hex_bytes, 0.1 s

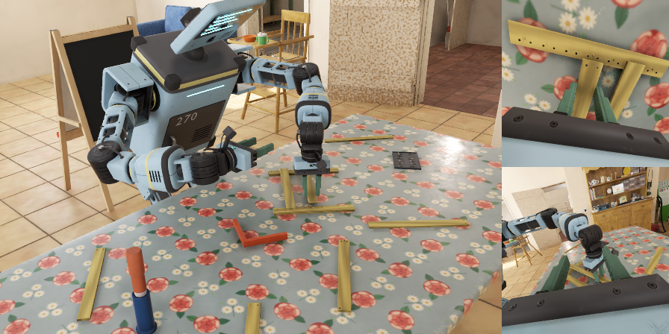R 7 540 1293, 71 0 70, 70 0 -71, 58. L 168 773 1430, 0 100 -1, -100 0 -2, 30. Base. Camera 810, -2 43 90, 100 4 0

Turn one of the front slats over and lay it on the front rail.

800800800800800800794815801810800800800FCF800800800
